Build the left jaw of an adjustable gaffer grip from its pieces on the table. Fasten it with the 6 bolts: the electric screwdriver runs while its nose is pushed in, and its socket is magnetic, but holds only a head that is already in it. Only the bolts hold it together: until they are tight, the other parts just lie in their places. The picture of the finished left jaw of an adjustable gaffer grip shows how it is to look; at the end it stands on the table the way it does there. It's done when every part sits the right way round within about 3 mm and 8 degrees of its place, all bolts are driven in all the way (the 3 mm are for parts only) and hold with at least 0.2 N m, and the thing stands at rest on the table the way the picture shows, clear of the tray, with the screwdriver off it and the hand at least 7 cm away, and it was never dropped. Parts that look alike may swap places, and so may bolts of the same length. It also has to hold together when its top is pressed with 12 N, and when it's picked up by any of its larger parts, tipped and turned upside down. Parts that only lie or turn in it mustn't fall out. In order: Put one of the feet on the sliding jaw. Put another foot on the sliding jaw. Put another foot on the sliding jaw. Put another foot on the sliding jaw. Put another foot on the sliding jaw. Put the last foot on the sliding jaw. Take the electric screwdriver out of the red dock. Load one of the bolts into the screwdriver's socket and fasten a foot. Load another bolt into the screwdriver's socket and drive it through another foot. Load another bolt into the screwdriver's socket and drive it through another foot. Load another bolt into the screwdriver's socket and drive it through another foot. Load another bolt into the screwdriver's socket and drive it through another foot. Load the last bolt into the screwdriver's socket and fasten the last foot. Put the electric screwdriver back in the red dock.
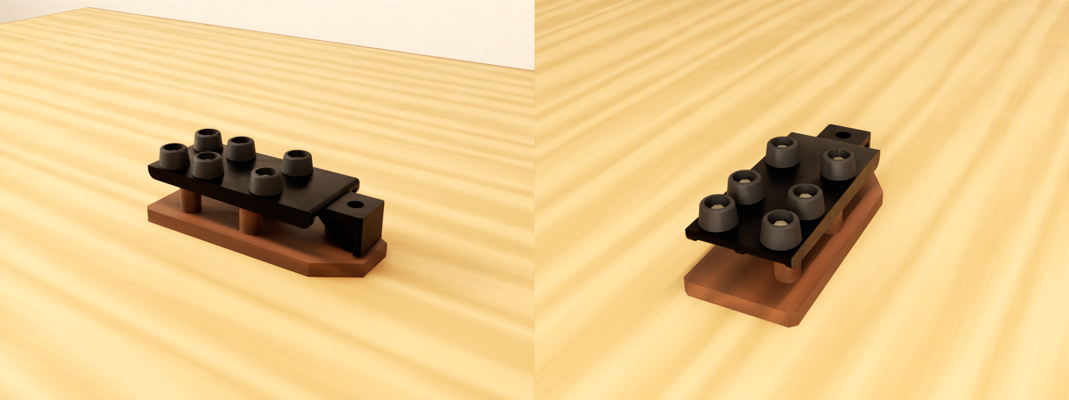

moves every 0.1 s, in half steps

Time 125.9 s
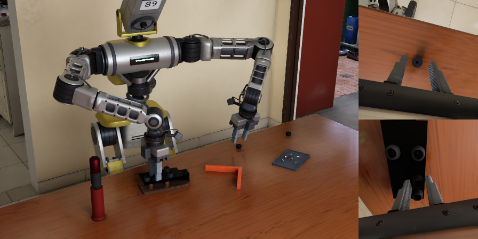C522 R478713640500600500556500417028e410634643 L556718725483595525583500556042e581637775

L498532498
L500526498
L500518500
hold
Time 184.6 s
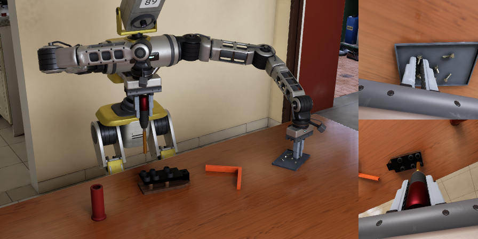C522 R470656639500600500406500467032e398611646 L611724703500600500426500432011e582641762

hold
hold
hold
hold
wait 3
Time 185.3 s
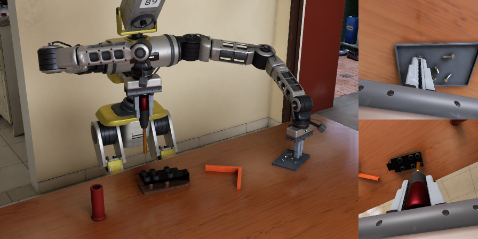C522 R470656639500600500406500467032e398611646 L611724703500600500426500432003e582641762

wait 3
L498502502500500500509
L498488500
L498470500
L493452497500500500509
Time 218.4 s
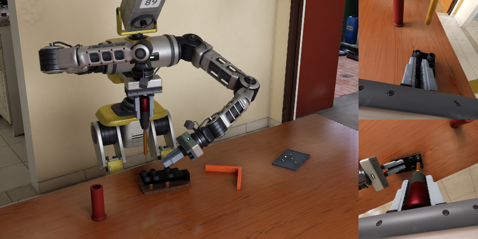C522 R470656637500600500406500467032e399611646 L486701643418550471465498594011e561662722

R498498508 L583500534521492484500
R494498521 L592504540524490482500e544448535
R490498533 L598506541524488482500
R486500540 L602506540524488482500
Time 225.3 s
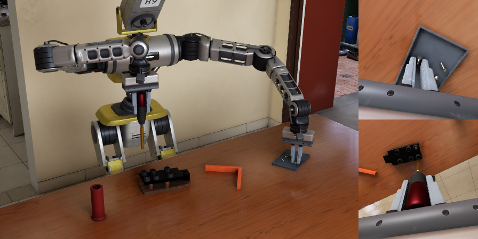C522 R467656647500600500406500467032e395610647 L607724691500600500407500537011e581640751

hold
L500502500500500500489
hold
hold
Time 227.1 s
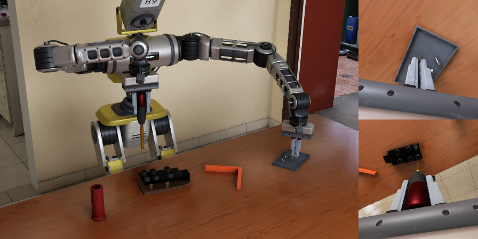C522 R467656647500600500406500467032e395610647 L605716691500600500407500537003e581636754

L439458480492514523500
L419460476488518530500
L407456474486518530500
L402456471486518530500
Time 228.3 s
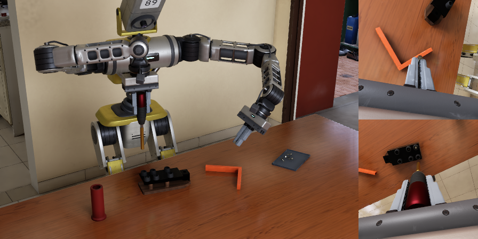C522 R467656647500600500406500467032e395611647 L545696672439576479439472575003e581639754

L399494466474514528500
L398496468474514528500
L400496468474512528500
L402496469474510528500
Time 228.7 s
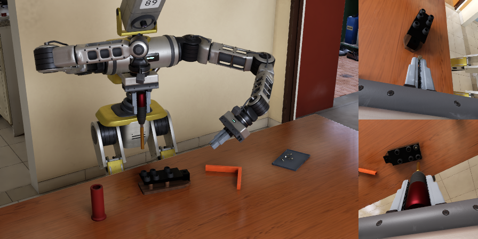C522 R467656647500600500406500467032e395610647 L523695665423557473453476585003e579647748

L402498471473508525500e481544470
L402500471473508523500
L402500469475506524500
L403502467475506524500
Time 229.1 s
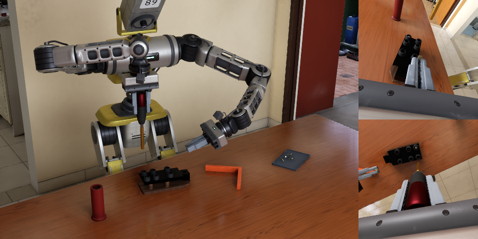C522 R467656647500600500406500467032e395610647 L502695658412536470462486592003e574658741

L405502465473504525500
L412502471471504525500
L421502475473502521500
L430502480485500513500
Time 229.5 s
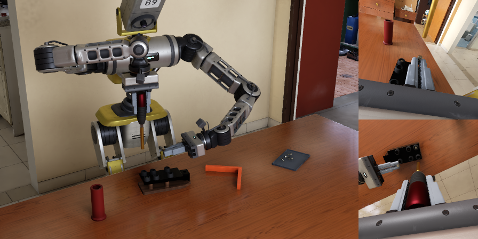C522 R467656647500600500406500467032e395610647 L482696652406514468467498594003e562673734

L438504484495500505500
L444506483e472506468
L450506482
L462504487
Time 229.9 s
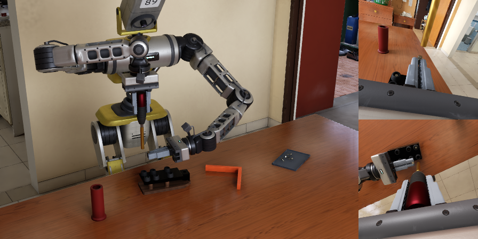C522 R467656647500600500406500467032e395610647 L470696648406511467467500594003e555676728

L473504491
L487502495
hold
hold
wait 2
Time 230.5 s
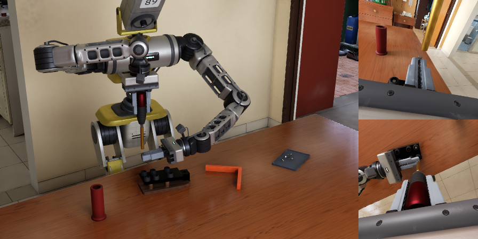C522 R467656647500600500406500467032e395610647 L466697647406511467467500594003e553677726

hold
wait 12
R500502500
R500504498
R499508496
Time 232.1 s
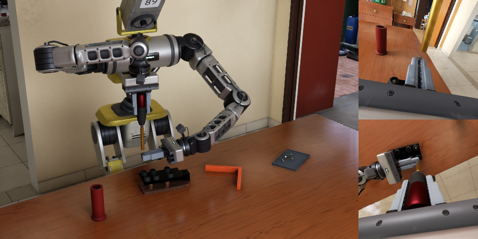C522 R467657647500600500406500467032e395610647 L466697647406511467467500594003e553677726

R499510496
R500510498
R500508500
R500508500
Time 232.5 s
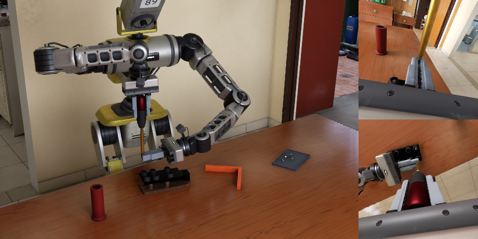C522 R467659647500600500406500467032e395611647 L466697647406511467467500594003e553677726

R500510500
R500508500
R500508502 L500496500500500500509
R500510502
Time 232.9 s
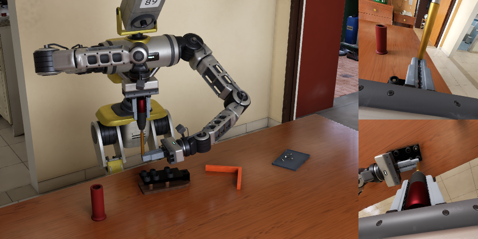C522 R467661647501600500406501467032e395612646 L466698647406512467467500594004e553677726

R500510502 L500496500
R500510500
hold
hold
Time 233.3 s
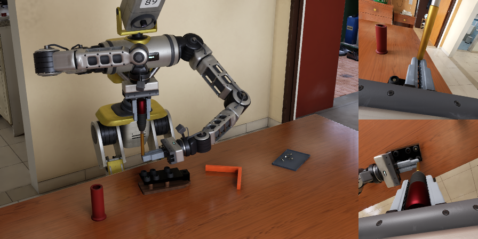C522 R467662647501600500406500467032e395613646 L466698647406512467467500594004e553677726

hold
R500502502
R500496500
R500494500
hold
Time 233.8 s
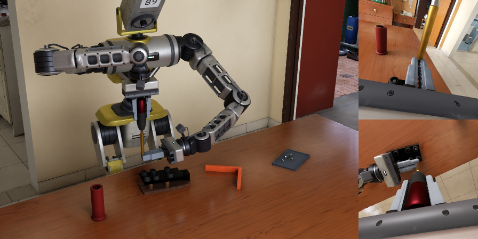C522 R467661646500600500406500467032e395612646 L466697647406511467467500594004e553677726

hold
L500500500
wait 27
L500500500500500500540
hold
hold
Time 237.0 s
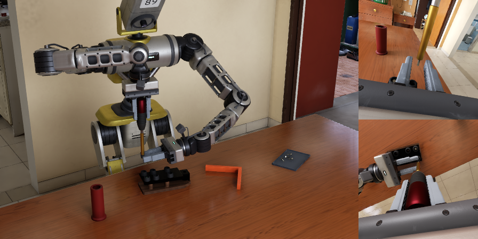C522 R467661647500600500406500467032e395612646 L466697647406511467467500594039e553677726

hold
L500504500500500498500
L500510500502500490500
R500504500 L500518500506500481500
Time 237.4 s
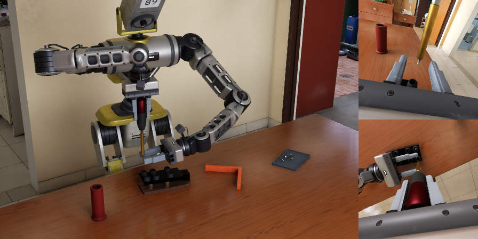C522 R467661647500600500406500467032e395613646 L466698647407514467467500594044e554676725

R500518500 L498528500510500471500
R500532500 L498534500513500466500
R502540498 L498532500512500468500
R502540498 L500526500509500473500
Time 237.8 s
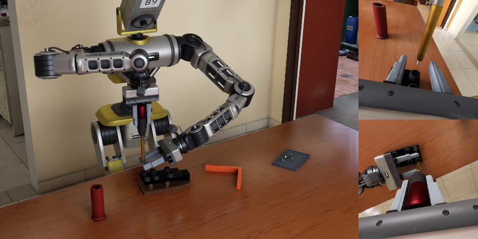C522 R467667646500600500406500467032e395615645 L466704647412537470467500594044e557664718

R500532500 L502520498506500481500
R500520502 L502512498505500487500
L500506500
R500500500
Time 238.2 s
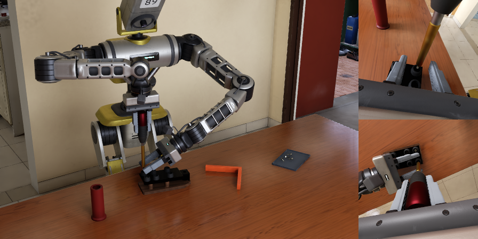C522 R467673647500600500406500467032e395618645 L466707646417547471467500594044e556658714

hold
hold
hold
hold
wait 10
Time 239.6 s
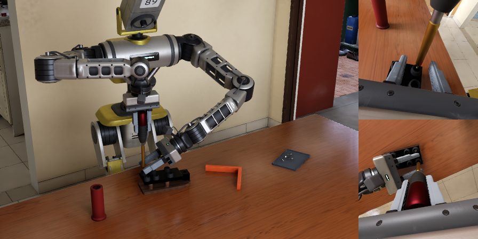C522 R467672646500600500406500467032e395618645 L466707646417547471467500594044e556658714

hold
hold
hold
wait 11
R500500500
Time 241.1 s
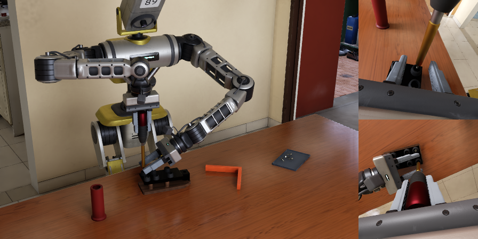C522 R467672646500600500406500467032e395618645 L466707646417547471467500594044e556658714

R500506502
R500510502
R500510500
R500508500
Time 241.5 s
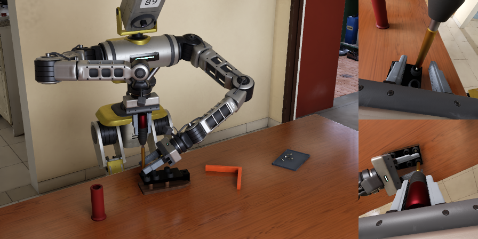C522 R467675647500600500406500467032e395619645 L466707646417547471467500594044e556658714

R500506500
R500506500
R500504500
R498502500
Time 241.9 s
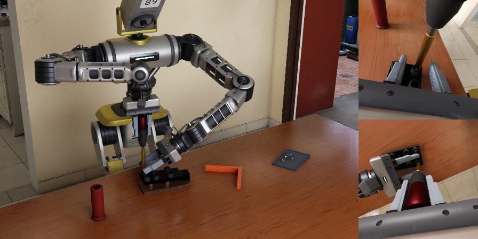C522 R467676647500600500406500467032e395619645 L466707646417547471467500594044e556658714

hold
R500500500
hold
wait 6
R502500500
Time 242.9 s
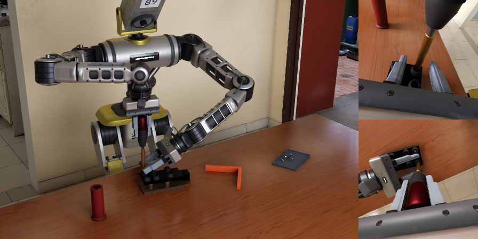C522 R467676646500600500406500467032e395620645 L466707646417547471467500594044e556658714

R502504502
R500506502
R500504500
R500502500
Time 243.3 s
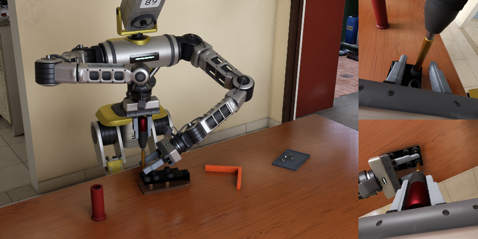C522 R467677647500600500406500467032e395620645 L466707646417547471467500594044e556658714

hold
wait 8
R500504500
R500506500
R500510500
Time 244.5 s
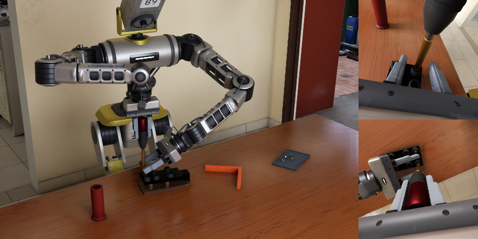C522 R467678647500600500406500467032e395620645 L466707646417547471467500594044e556658714

R500512500
R500512500
hold
hold
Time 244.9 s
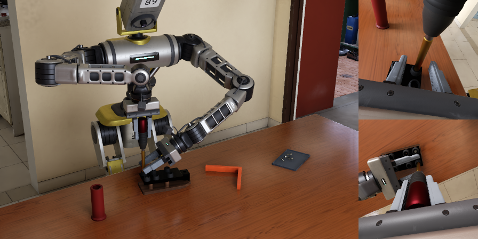C522 R467678647500600500406500467032e395621644 L466707646417547471467500594044e556658714

hold
R500510500
hold
R498510500
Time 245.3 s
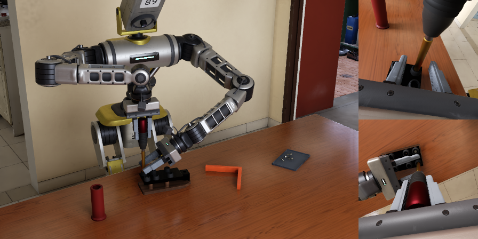C522 R467679647500600500406500467032e395621644 L466707646417547471467500594044e556658714

R498510500e500498500
hold
R500510500
hold
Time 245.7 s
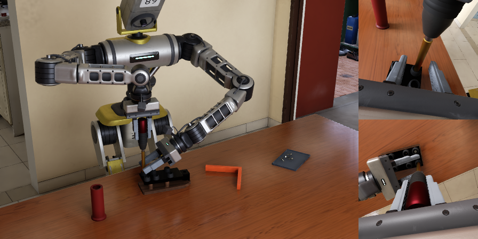C522 R467679647500600500406500467032e395620644 L466707646417547471467500594044e556658714

hold
R498510500
hold
R500512500
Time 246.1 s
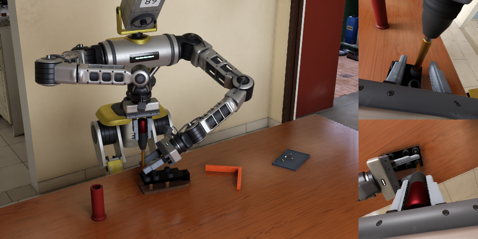C522 R467679647501600500406500467032e395620644 L466707646417547471467500594044e556658714

hold
hold
hold
R500512500
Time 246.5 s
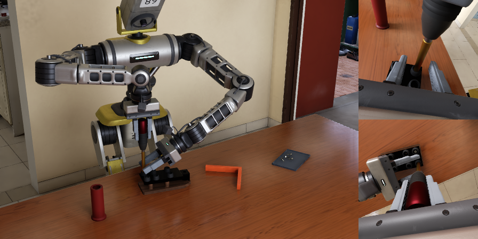C522 R467679647500600500406500467032e395620644 L466707646417547471467500594044e556658714

L500500500500500500471
hold
L502500500
hold
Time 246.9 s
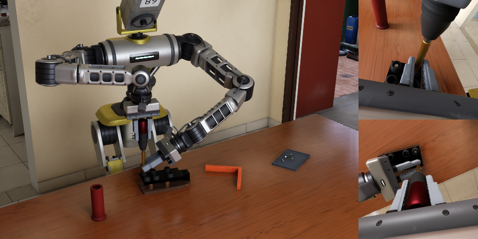C522 R467680647500600500406500467032e395620644 L466707647417547471467500594015e556658714

R500512500
L500504500
L500508498
R500510500 L500508498
